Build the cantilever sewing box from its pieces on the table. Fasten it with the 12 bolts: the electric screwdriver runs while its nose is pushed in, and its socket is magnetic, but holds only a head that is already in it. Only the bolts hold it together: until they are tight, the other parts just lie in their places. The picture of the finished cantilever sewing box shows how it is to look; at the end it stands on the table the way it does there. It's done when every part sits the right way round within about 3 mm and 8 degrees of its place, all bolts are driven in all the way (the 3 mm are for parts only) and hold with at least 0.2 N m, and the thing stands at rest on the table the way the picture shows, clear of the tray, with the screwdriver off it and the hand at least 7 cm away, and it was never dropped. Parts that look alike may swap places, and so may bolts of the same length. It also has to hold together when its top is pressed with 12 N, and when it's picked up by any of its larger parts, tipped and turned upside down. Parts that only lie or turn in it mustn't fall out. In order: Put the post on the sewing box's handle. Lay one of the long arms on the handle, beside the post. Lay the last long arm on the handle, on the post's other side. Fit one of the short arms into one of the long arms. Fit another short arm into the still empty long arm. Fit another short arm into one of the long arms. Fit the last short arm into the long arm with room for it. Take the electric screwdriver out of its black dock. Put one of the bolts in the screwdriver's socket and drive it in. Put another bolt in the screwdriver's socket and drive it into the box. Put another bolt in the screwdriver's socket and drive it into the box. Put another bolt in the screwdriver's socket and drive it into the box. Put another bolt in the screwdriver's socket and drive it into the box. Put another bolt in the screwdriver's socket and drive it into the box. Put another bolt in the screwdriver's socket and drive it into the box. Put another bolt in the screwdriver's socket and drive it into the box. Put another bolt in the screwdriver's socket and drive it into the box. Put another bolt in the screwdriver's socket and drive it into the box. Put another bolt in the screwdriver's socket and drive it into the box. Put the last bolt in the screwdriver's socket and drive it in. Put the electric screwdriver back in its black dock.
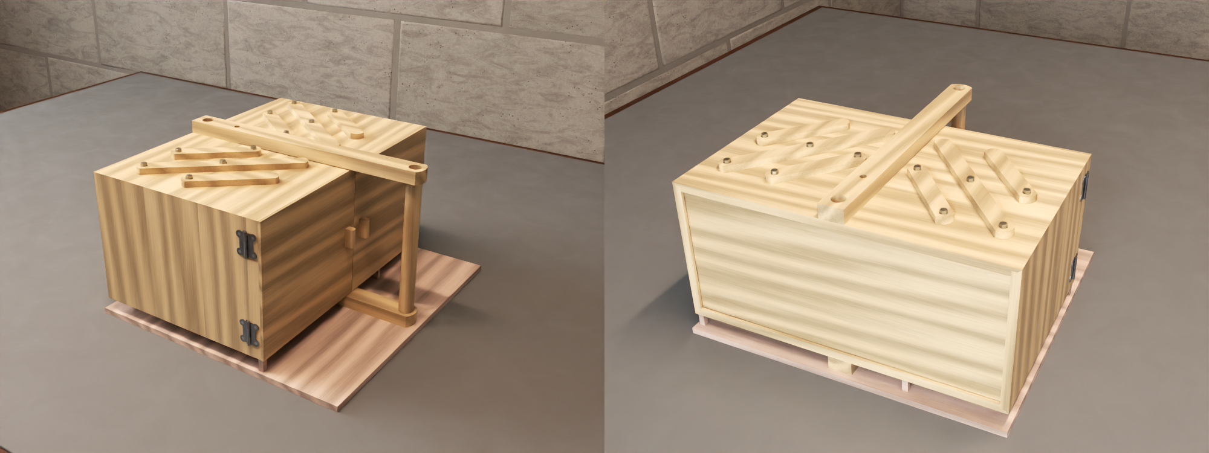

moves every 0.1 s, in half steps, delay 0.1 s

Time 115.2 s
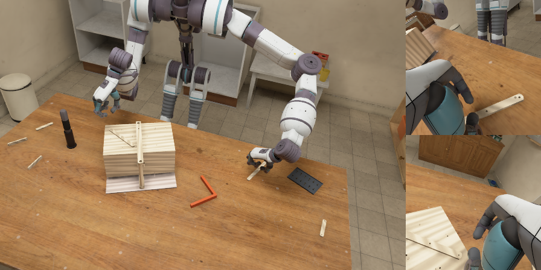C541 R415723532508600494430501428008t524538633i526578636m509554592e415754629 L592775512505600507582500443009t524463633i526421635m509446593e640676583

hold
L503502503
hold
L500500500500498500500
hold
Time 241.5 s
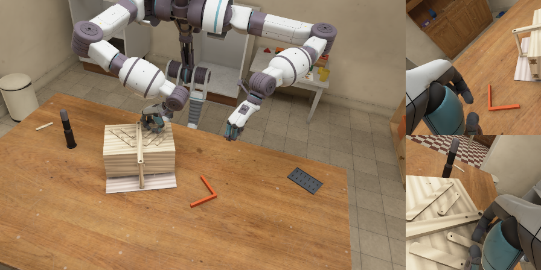C541 R462745533495600493419500559001t524542633i527572635m509556578e395649559 L554717499500600500560500580008t524462633i526421636m509446593e651644597

hold
hold
hold
R498504501
hold
R498502501
hold
R500502500
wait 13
Rt500504498i500496498
Rt500501500i500499500
Rt500499500i500501500
hold
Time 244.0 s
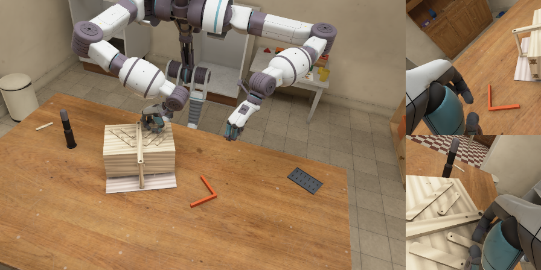C541 R462745533495600493419500559002t524542633i527572635m509556578e395649559 L554717499500600500560500580008t524462633i526421636m509446593e651644597

Rt500498500i500502500
Ri500502500
Rt500496500i500504500
Rt500496500i500503500
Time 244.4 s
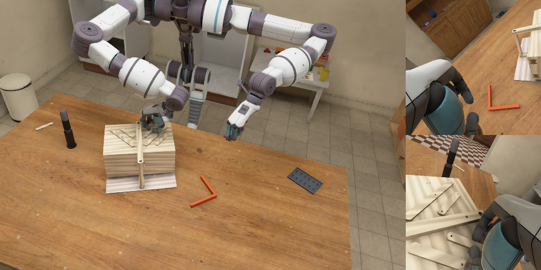C541 R462745533495600493419500559004t524540633i527574635m509556578e395649559 L554717499500600500560500580008t524462633i526421636m509446593e651644597

Rt501496500
Rt501496501
Rt500497501
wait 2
R502500499
R502496499
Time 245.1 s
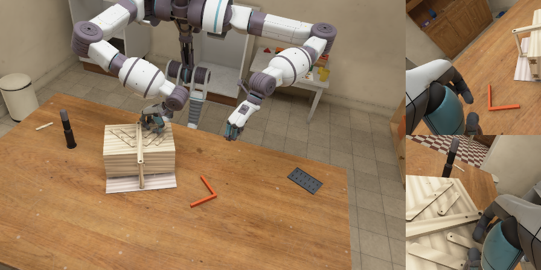C541 R462745533495600492419500559009t525536633i527576635m509556578e395649559 L554717499500600500560500580008t524462633i526421636m509446593e651644597

R502492499
R500492500t500501500m500500502
R498494501t499503500i499501500m500499507
Rt500503500
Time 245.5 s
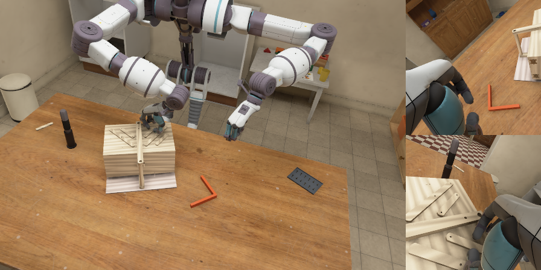C541 R462744533495600493419500559010t525536633i527576635m509556579e395648559 L554717499500600500560500580008t524462633i526421636m509446593e651644597

Rm500500507
Rm500500507
Rt500501500m499500507
R503496503t500499500i500501500
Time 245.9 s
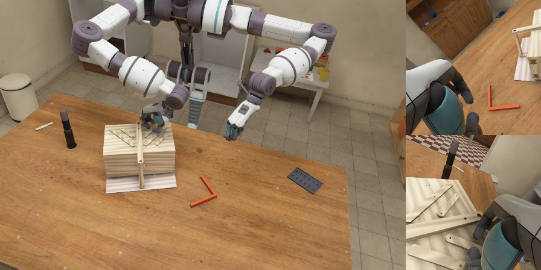C541 R462743533495600493419500559007t524538633i526577635m509555589e395648559 L554717499500600500560500580008t524462633i526421636m509446593e651644597

R506488506
R510480514t500499500m500500501
R515474523e506482498
R521474529
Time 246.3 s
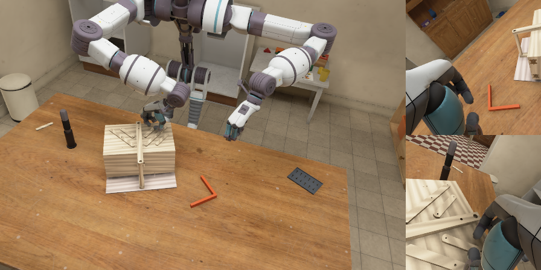C541 R464740535495600492419500559009t524537634i526578635m508555592e395647559 L554717499500600500560500580008t524462633i526421636m509446593e651644597

R524476530
R521482529
R515486521
R508492512
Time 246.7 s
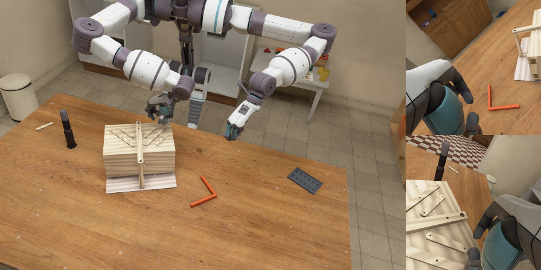C541 R468736541495600492419500559009t524537634i526578635m508555593e396645558 L554717499500600500560500580008t524462633i526421636m509446593e651644597

R504496505
hold
hold
hold
hold
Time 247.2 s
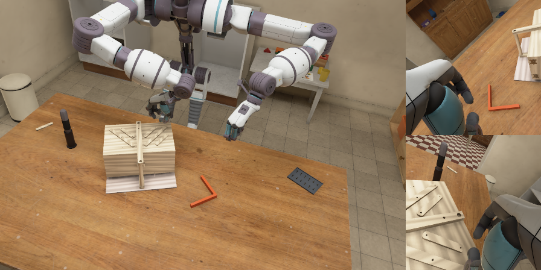C541 R469735542495600493419500559009t524537634i526578635m508555593e397644558 L554717499500600500560500580008t524462633i526421636m509446593e651644597

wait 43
R498498501499502498500
R493494498499508496500
R484486496498516492500
R472474492498526488500e446486523
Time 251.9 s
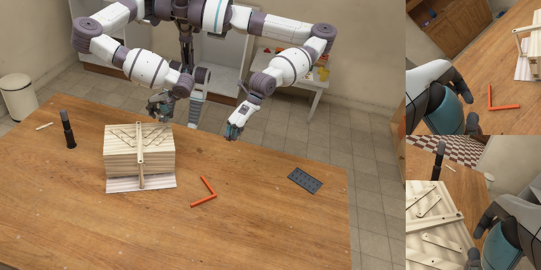C541 R468734542496600492421502562009t524537634i526578635m508555593e395644559 L554717499500600500560500580008t524462633i526421636m509446593e651644597

R459464490497536482500e434456531
R448452489497546478500e415446543
R443446490499552475500
R438442490499554475500e395482566
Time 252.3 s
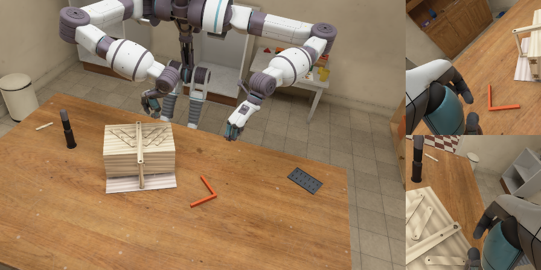C541 R460726540506599489442512581009t524537634i526578635m508555593e382637565 L554717499500600500560500580008t524462633i526421636m509446593e651644598

R433442487499556477500
R431444488500556481500
R428452489503558482500
R423460488505558484500
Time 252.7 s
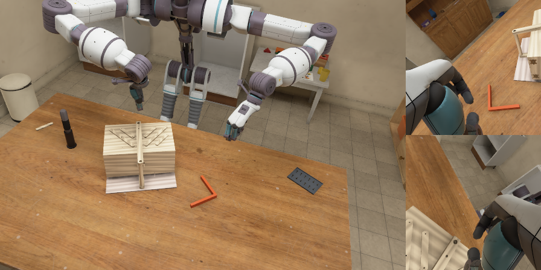C541 R447714537515597484480519596009t524537634i526578635m508555593e362635579 L554717499500600500560500580008t524462633i526421636m509446593e651643598

R419470489506558486500
R415480490507558488500
R412484492507558488500
R410492494509558489500e439512581
